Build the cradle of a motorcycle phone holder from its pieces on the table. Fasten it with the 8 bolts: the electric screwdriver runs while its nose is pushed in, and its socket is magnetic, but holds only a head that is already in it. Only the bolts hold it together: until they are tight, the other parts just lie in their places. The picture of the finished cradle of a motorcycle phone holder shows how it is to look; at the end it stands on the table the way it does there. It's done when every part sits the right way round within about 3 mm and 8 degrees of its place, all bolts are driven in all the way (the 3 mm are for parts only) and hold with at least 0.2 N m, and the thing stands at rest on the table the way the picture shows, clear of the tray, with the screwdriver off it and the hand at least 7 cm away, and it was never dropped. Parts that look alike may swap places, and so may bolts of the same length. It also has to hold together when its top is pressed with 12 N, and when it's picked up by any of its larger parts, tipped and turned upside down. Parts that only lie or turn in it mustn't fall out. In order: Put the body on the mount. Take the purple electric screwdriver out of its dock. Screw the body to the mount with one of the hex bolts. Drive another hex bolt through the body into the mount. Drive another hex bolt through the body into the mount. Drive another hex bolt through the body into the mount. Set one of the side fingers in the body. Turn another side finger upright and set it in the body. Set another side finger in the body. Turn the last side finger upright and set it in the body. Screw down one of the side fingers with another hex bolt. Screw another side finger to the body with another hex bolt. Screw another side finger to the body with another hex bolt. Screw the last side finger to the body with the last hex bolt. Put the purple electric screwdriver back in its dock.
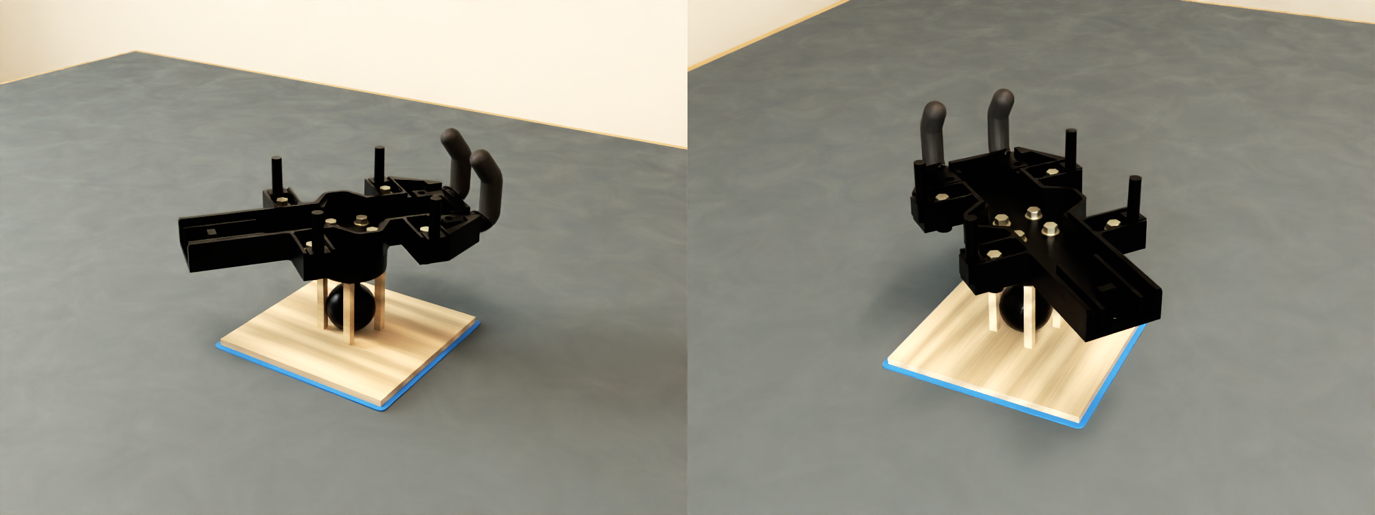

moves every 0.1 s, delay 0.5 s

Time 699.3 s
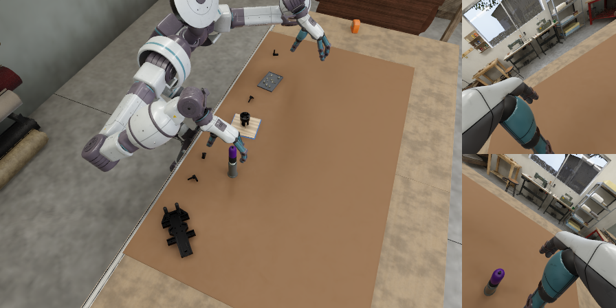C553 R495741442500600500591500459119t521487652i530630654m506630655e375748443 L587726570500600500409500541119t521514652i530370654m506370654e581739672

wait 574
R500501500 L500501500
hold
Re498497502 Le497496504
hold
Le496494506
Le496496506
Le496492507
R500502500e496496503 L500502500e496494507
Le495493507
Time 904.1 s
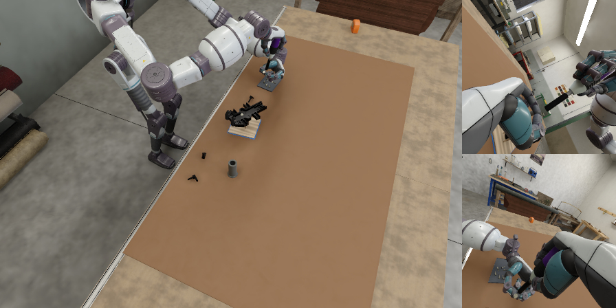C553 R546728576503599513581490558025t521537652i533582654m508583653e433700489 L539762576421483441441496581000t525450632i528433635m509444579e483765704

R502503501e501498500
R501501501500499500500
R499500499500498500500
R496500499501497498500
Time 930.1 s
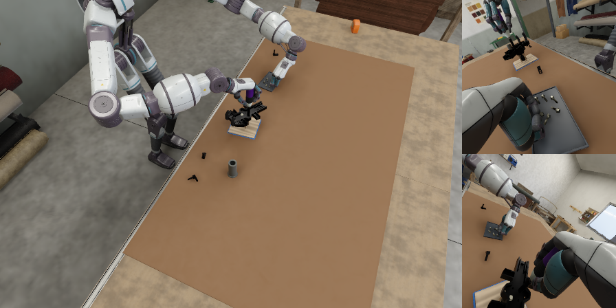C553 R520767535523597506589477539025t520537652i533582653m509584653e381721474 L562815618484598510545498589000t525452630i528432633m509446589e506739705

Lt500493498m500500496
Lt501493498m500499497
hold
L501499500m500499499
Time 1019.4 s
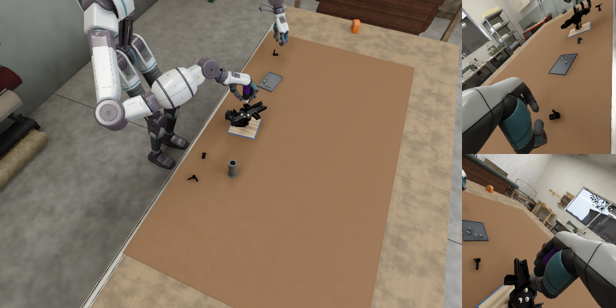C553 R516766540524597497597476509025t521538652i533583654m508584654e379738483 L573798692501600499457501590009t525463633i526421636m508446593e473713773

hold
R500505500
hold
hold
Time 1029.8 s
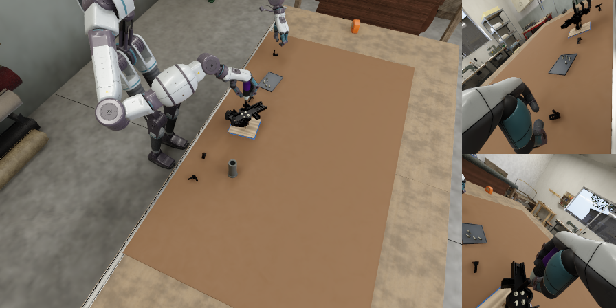C553 R516761540523597497597477509025t521538652i533583654m509583654e380736482 L573798692501600499457501590009t525463633i526421636m508446593e473713773

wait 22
Rt503523493
hold
hold
hold
hold
hold
hold
hold
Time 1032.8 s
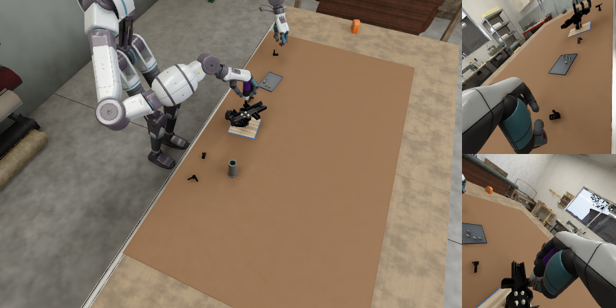C553 R516761540523597497597477509025t522538652i533583654m509583654e380736482 L573798692501600499457501590009t525463633i526421636m508446593e473713773

hold
R499498500t502523492
R499494500
R500489500
R500481498
R498475494
R495471486
R492472477
R488475467500501500500
R484479460e471472484
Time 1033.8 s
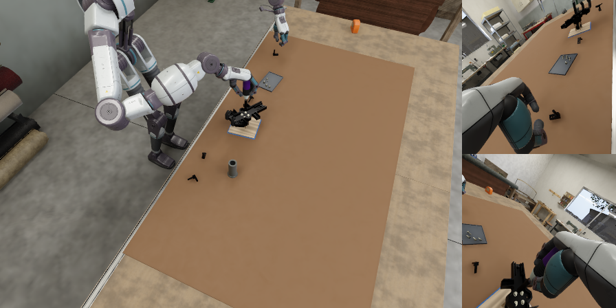C553 R516759540523597497597477509025t522538652i533583654m509583654e381736482 L573798692501600499457501590009t525463633i526421636m508446593e473713773

R482485455501501500500
R482488453
R483493453500501500500
R484494452
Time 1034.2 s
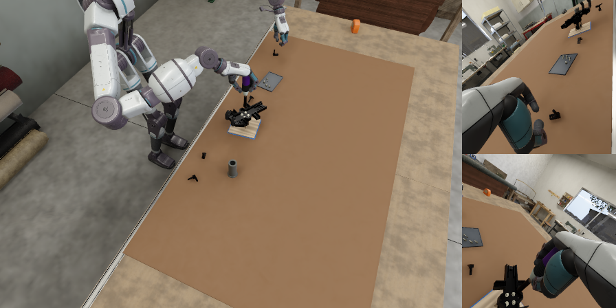C553 R514748535523597497597477509025t522538652i533583654m509583654e379730478 L573798692501600499457501590009t525463633i526421636m508446593e473713773

R484496452500502500500
R483498451
R483497452
R483495452500501500500
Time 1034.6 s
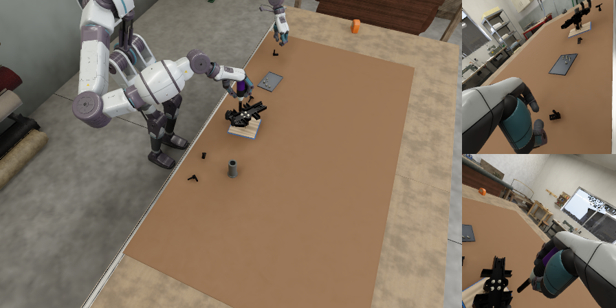C553 R507742517523597497597477508025t522538652i533583654m509583654e366719472 L573798692501600499457501590009t525463633i526421636m508446593e472713773

R483494452500502500500e477475497
R484492452
R485491452
R485493452500501501500
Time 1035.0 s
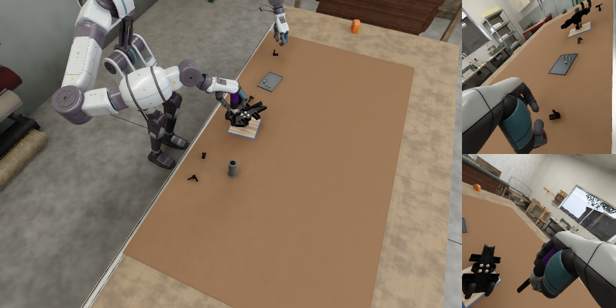C553 R501741498523597497597477506025t522538652i533583654m509583654e353710469 L573798692501600499457501590009t525463633i526421636m508446593e472713773

R484493452500502503500
R485492452500502505500
R486490453501501508500
R487490455502501510500
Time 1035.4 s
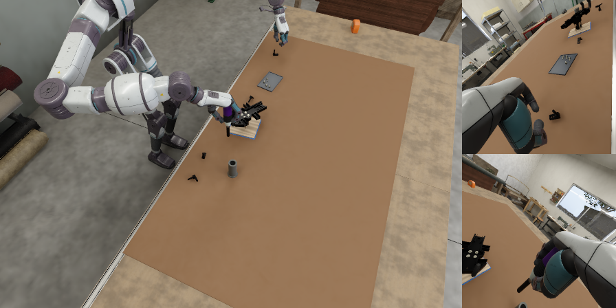C553 R494739477523597497597477504025t522538652i533583654m509583654e343700468 L573798692501600499457501590009t525463633i526421636m508446593e473713773

R489490458502501511500
R490492464501501511500
R493495474501500509500
R495496483500500506500
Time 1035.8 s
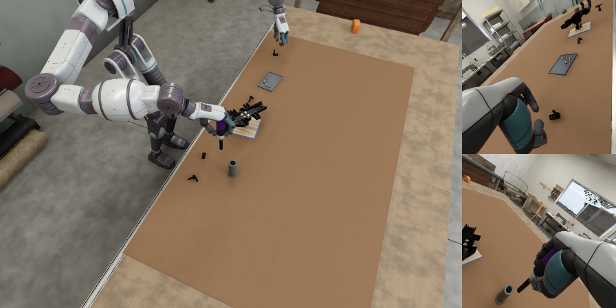C553 R488736457520598496598480503025t522538652i533583654m509583653e339695468 L573798692501600499457501590009t525463633i526421636m508446593e473713773

hold
R499497498
hold
hold
